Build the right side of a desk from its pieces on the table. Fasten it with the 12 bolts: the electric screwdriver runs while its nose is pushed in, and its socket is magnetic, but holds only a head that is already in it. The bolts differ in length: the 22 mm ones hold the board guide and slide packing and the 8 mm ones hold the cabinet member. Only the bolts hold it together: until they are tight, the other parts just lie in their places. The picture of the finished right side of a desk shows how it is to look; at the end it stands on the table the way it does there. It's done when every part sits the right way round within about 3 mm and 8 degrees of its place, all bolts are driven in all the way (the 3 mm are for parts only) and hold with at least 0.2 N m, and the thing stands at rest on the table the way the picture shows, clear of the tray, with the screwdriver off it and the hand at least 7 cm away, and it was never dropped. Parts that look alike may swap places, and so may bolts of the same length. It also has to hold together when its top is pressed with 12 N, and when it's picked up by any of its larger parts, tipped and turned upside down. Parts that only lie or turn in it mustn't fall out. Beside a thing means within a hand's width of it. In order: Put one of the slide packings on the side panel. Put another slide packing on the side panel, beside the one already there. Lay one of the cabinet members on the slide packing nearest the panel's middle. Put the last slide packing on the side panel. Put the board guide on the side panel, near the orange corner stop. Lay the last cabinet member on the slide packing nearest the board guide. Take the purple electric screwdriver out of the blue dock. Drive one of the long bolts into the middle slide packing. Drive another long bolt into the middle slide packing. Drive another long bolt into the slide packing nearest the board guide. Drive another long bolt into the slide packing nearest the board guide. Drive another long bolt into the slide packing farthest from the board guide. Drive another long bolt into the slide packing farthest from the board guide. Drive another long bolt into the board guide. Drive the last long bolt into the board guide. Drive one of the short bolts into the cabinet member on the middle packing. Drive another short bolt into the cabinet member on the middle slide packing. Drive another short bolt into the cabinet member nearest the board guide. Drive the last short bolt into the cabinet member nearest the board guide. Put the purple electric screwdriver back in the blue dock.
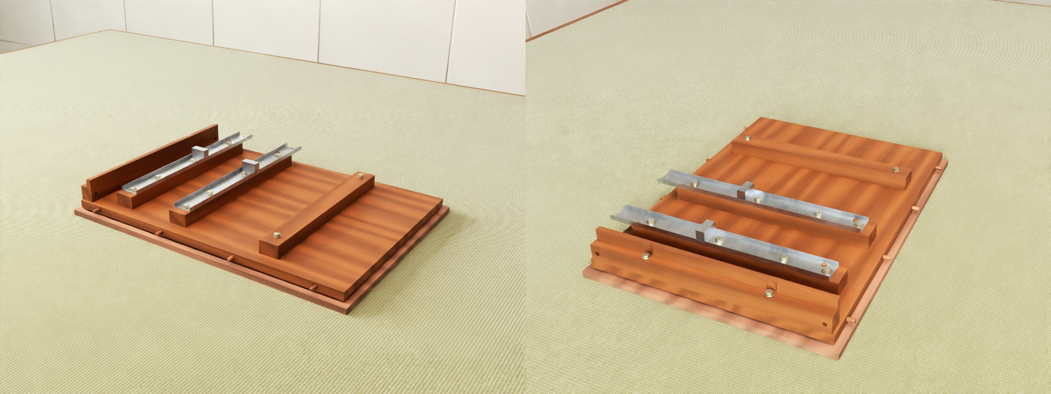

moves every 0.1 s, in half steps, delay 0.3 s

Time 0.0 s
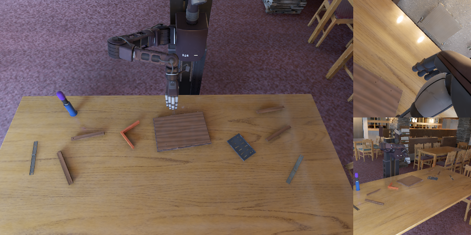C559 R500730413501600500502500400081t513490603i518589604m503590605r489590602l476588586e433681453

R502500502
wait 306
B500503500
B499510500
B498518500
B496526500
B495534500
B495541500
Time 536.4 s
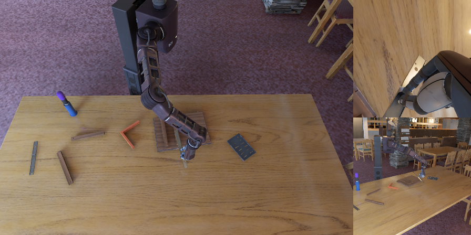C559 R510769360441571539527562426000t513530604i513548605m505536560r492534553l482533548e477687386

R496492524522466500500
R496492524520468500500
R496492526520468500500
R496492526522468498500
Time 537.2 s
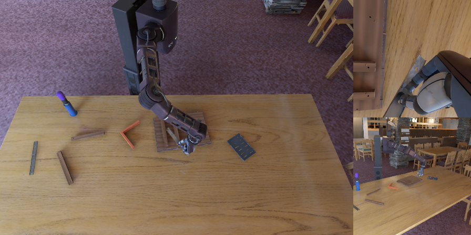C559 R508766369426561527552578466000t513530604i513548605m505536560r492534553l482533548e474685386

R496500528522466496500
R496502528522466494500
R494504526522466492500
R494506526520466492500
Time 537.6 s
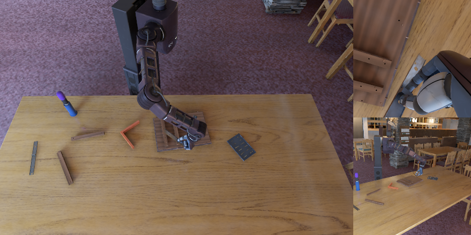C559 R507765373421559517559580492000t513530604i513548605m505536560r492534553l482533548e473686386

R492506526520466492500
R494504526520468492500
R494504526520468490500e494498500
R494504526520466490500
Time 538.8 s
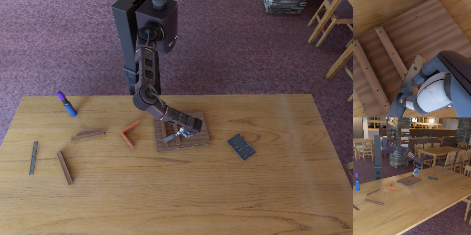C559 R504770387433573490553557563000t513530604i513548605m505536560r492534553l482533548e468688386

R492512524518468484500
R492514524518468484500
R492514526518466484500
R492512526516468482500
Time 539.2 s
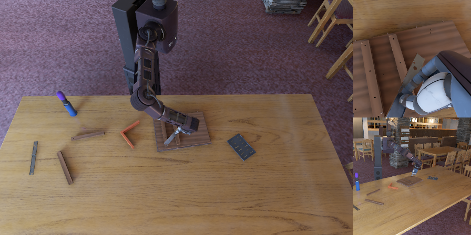C559 R503773392445583486542541581000t513530604i513548605m505536560r492534553l482533548e466690386

R492512524516468482500
R490510524516468480500
R490510524516468478500
R490510524516470476500
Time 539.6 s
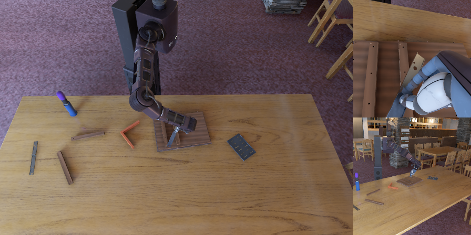C559 R502776396457589485528529592000t513530604i513548605m505536560r492534553l482533548e464691386

R492510524516470478500
R494510524516470478500
R492510524516470478500e492500500
R492510522516472478500
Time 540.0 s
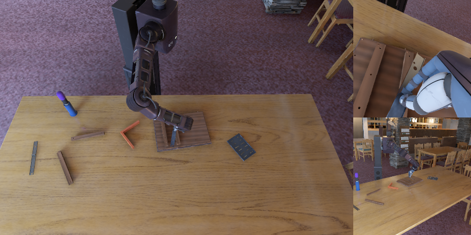C559 R501778400474596487511516598000t513530604i513548605m505536560r492534553l482533548e460692387

R492510518514474480500
R492512516512478482500
R496510514508484486500
R496508510506488492500
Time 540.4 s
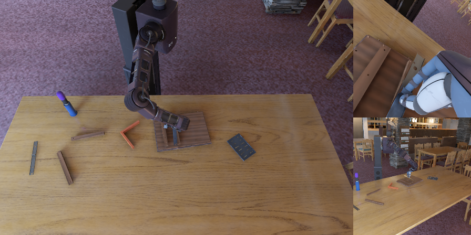C559 R500781404491599494492505600000t513530604i513548605m505536560r492534553l482533548e459693387

R500504506
hold
R500500502
hold
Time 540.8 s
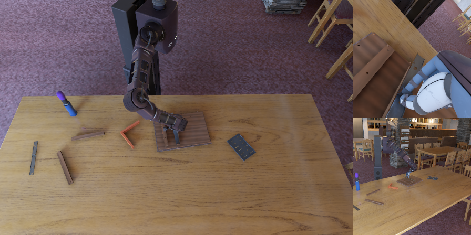C559 R499783407499600499482501598000t513530604i513548605m505536560r492534553l482533548e458694387

hold
hold
hold
hold
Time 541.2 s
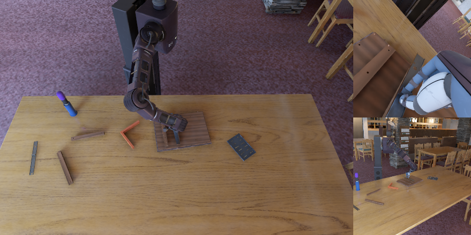C559 R499783407499600499482500598000t513530604i513548605m505536560r492534553l482533548e459694387

hold
hold
hold
hold
hold
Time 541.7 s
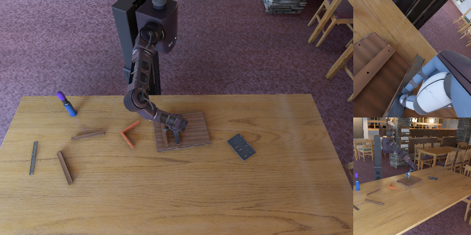C559 R499783407499600499482500598000t513530604i513548605m505536560r492534553l482533548e458694387

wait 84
Rt501503500
hold
hold
hold
hold
hold
hold
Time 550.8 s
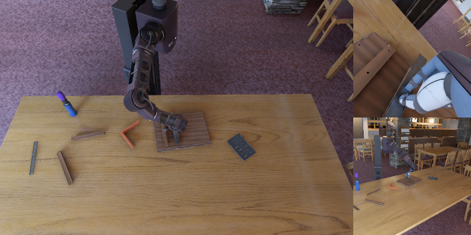C559 R499783407499600499482500598000t513530605i513548605m505536560r492534553l482533548e459694387

hold
hold
hold
hold
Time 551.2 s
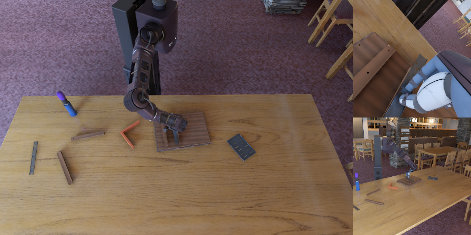C559 R499783407499600499482500598000t513530605i513548605m505536560r492534553l482533548e459694387

Rt500503499
hold
hold
hold
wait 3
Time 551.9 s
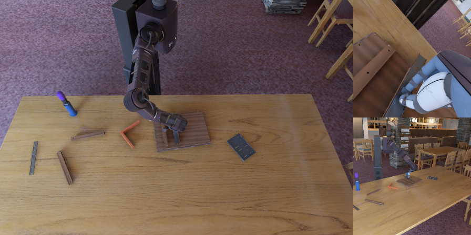C559 R499783407499600499482500598000t513530605i513548605m505536560r492534553l482533548e459694387

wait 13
Rt499502499
hold
hold
hold
Rt501503500
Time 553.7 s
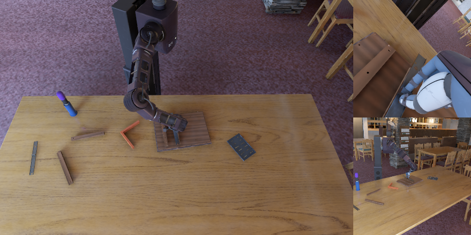C559 R499783407499600499482500598000t512530604i513548605m505536560r492534553l482533548e459694387

hold
Rt501503499
hold
hold
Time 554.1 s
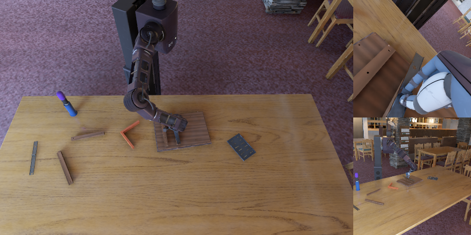C559 R499783407499600499482500598000t512530605i513548605m505536560r492534553l482533548e459694387

hold
hold
hold
hold
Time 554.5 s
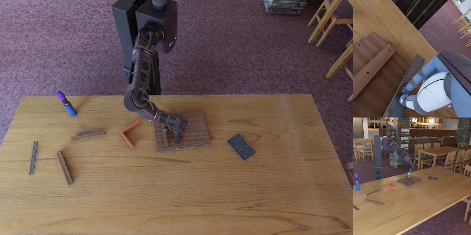C559 R499783407499600499482500598000t513530604i513548605m505536560r492534553l482533548e459694387

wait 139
R502500506
R504502510498502500500
R506506516494504502500
R508510520494504504500
R510510522494504506500
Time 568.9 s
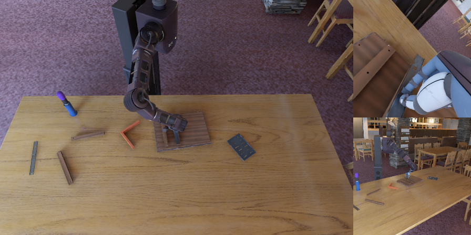C559 R499783407499600499482500598000t513530604i513548605m505536560r492534553l482533548e459694387

R508510520494504504500
R506508514494504504500
R504506510
R502502506
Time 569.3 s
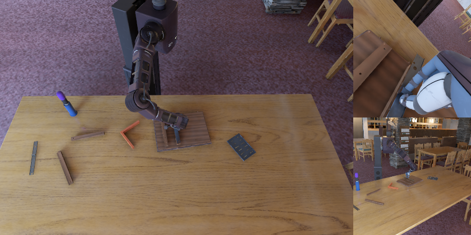C559 R501785410496600496484504599000t513530604i513548605m505536560r492534553l482533548e461695387

hold
R500500502
hold
hold
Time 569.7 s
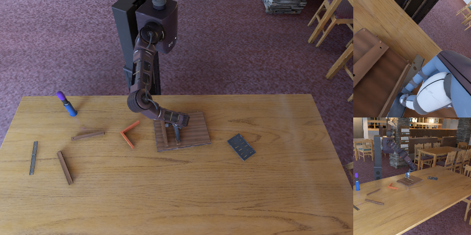C559 R501786412495600494486506599000t513530604i513548605m505536560r492534553l482533548e462696387

hold
hold
R500500502
R500504502
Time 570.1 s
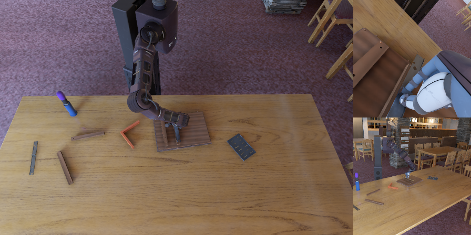C559 R501786412495600494486506599000t513530604i513548605m505536560r492534553l482533548e462696387

R500506502
R500506502500502500500
R500506502
R500506502
R500506502
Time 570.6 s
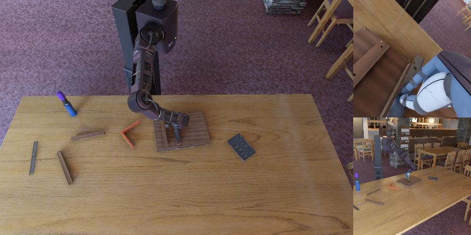C559 R501787412495600494486505599000t513530604i513548605m505536560r492534553l482533548e462697387

R500506502
R500504502
R500498502
hold
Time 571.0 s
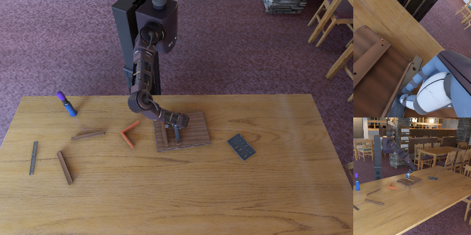C559 R501789412495600494487505599000t513530604i513548605m505536560r492534553l482533548e463697388

hold
Rt500501500
hold
hold
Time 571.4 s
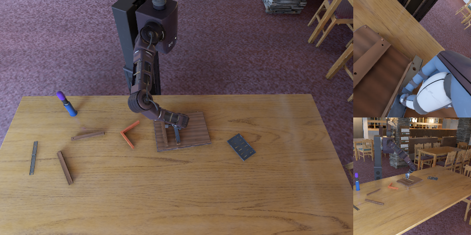C559 R501788412495600494487505599000t513531604i514547605m505536560r492535553l482533548e462697388

hold
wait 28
R500498502
R500496502
R500496500500502500500t500502500
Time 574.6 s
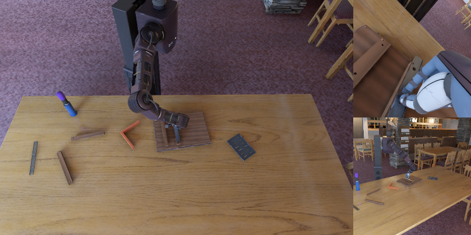C559 R501788412495600494487505599000t513531604i514547605m505536560r492535553l482533548e462697388

R500498500
R500500500500502500500
R500502500
Ri500498500
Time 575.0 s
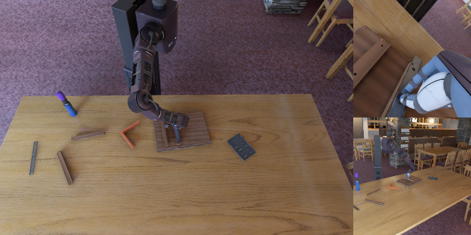C559 R501788412495600494487505599000t513531604i514547605m505536560r492535553l482533548e462697388

R500502502
R500502504
Rt500501500
R498500502
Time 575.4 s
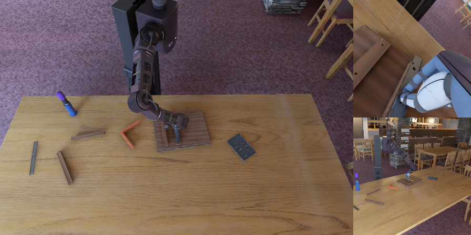C559 R501788411495600494488505599000t513532604i514546605m505536560r492535553l482533548e462697388

R498500502t500502499
R498502500i500498500
hold
hold
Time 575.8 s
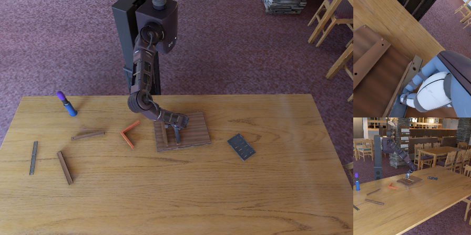C559 R501789412495600494488505599000t513532605i514546605m505536560r492535553l482533548e462697388

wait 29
Rt500501500
Ri500499500
R500502500t500499500i500501500
Rt500498500i500502500
hold
Rt500501500
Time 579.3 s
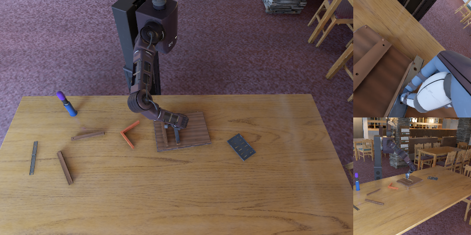C559 R501789411495600494488505599000t513533604i514545606m505536560r492535553l482533548e462698388

Rt500499500i499503500
hold
Rt500499500i499504500
hold
Rt500499500i499505501
Ri499505501
Rt500497500i499508501
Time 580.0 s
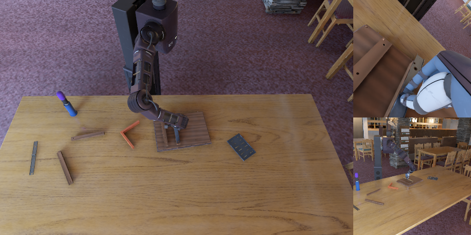C559 R501789411495600494488505599000t512530604i514547605m505536560r492535553l482533548e462698388

R500502502t500497500i498510501m500500501r500500501l500500501
Rt500497500i498510501m500500502r500499502
Rl500500501
Ri499508501l500500501
R502500502
R502496502
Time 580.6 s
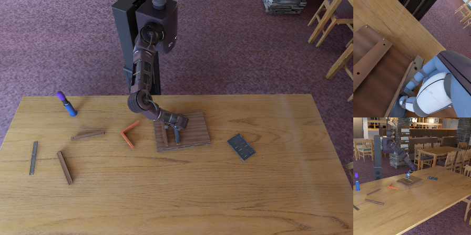C559 R501789411495600494488505599005t512527604i513552605m505536562r492534555l482533549e462698388

R502488502i499505501
R500478502i499501501
R500470502t500499500i500496500
R500466502i501494499
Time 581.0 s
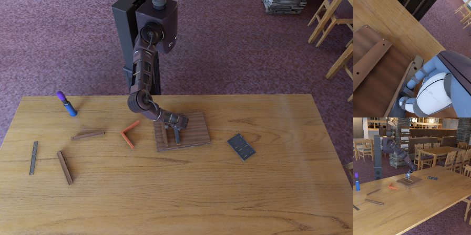C559 R501789411495600494488505599008t512526604i512558605m505536562r492534555l482533550e462697388

R500466504i501495499
R500470502
R500476502
R500480502t500495500i499504500
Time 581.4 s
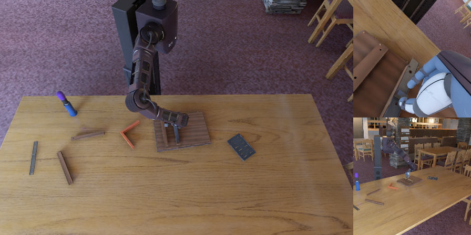C559 R501783411495600494488505599007t512526604i513555605m505536562r492534555l482533550e459694387

R500488502
R500494502i500503500
hold
R500498502
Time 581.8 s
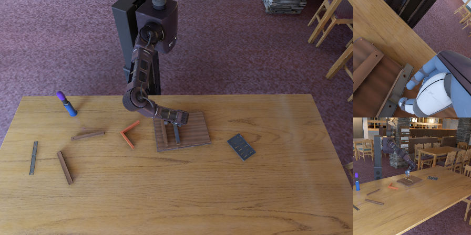C559 R501778411495600494488505599010t512523604i513555605m505536562r492534555l482533550e457692387

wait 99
B500500498
B499500493
B499501485
B498501477
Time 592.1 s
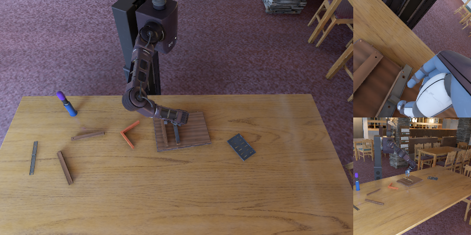C559 R500778411495600494488505599013t512521604i513557605m505536562r492534555l482533550e457692387

B497501469
B496502461
B496502453
B495502447
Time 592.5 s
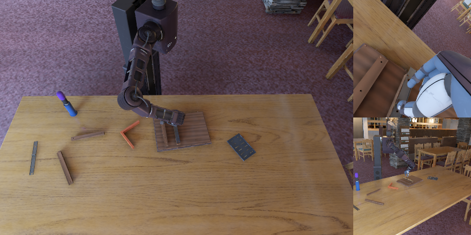C559 R492778410495600495496505600013t512521604i513557605m505536562r492534555l482533550e449692389

B495503441
B494503435
B494503430
B493504425
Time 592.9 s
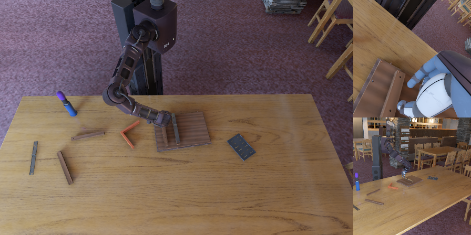C559 R478778409494600495509505599013t512521604i513557605m505536562r492534555l482533550e430692395

B493504421
B493504419
B493504415
B492504415
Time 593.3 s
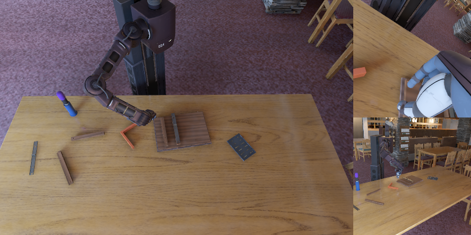C559 R455778413493600497531505595013t512521604i513557605m505536562r492534555l482533550e405692409

B492504415
B492504415
B493504415
B493504416
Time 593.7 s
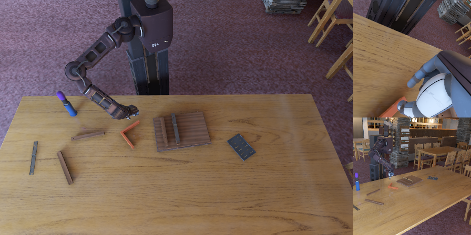C559 R430778422493600499553505584013t512521604i513557605m505536562r492534555l482533550e381692431

B493504421
B493503423
B494503428
B494503431
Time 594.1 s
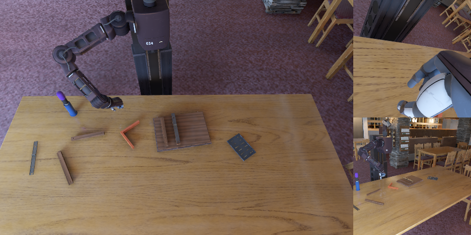C559 R409778438492600500572505569013t512521604i513557605m505536562r492534555l482533550e364692458

B494503437
B494503443
B495502450
B496502457
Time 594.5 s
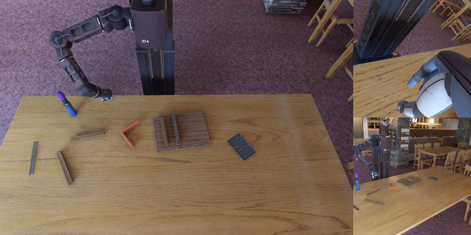C559 R394778456493600502586505551013t512521604i513557605m505536562r492534555l482533550e354692483

B497502464
B498501472
B499501480
B499501488
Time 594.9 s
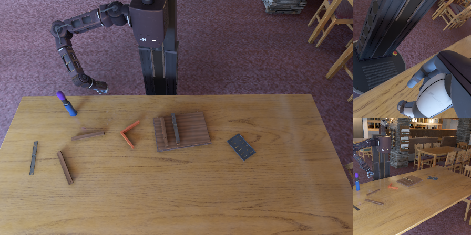C559 R388778466493600503591505541013t512521604i513557605m505536562r492534555l482533550e351692500

hold
hold
hold
hold
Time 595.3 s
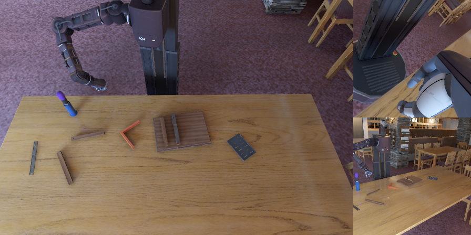C559 R386778470493600503593505537013t512521604i513557605m505536562r492534555l482533550e351692505

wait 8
Ri500501500
Rt500495502i500507502m500500506
Rt500485502i500517502m499507524
Rt500476500i503524500m498529538
Rt501475498i506522498m499546534
Rt501483497i505515497m501542517
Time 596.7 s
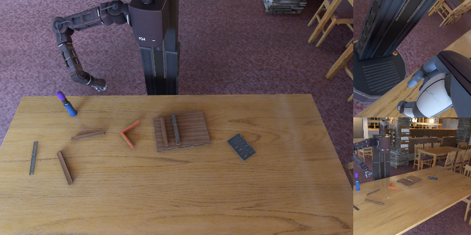C559 R386778469493600503593505538019t512518605i513562607m505536566r492534555l482533550e351692505

Ri504507498m501526503
Rm501512499
Rm501505500
hold
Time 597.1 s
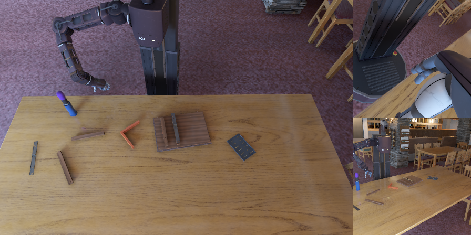C559 R386778469493600503593505538081t513491604i518588605m504582606r492534555l482533550e351692505

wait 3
R500498498500502500500i500499500m500499500
R498498494500506500500
R494494486500514500500t500502501i500498501m500498500
R492492478498522500500
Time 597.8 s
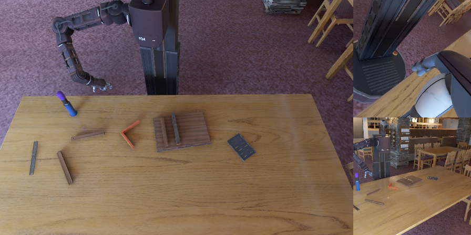C559 R386778469493600503593505537081t513490603i520589604m506589605r492534555l482533550e351692505

R488490470498530500500t500504501i500496501m500496500
R483490466498534500500
R481488464500538500500t500505500i500496500m500495500
R479488460498540500500t500509501i500497500
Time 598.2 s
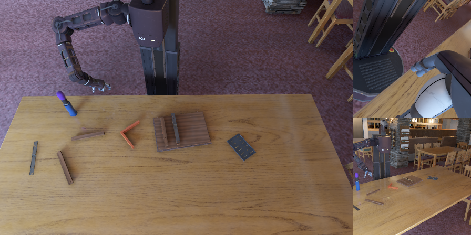C559 R384777466494600503596505527081t513491604i520587605m506588605r492534555l482533550e351692506

R479486458498540500500t500518501i500492501m500492500r500500498l500500498
R479486460498540500500t501530499i499486501m500486499l501500498
R479486460498540500500t501527497i499486500m500486499r500500497l501500498
R479488460498542500500t499489499i501502499m500501500r500500502l500500502
